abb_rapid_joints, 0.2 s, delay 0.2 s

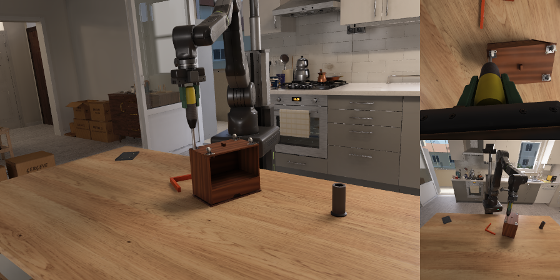R joints -9 27 79 0 74 -49, 549 9 348, 0 0 -100, -85 53 0, 38. Torso joints 495. Base. Camera 1608 633 503, -86 -45 -23, -45 89 -7
MoveAbsJ [-8.7,27.4,78.9,-0.4,74.3,-49.5], vmax, fine, tool0;
g_MoveTo 37.7;
Set_torso [495.0];
Set_base [0.0,0.0,0.0];

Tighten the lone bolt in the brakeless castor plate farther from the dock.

MoveAbsJ [-8.7,27.4,78.8,-0.4,74.5,-50.4], vmax, fine, tool0;
g_MoveTo 27.7;
Set_base [0.0,0.1,0.0];
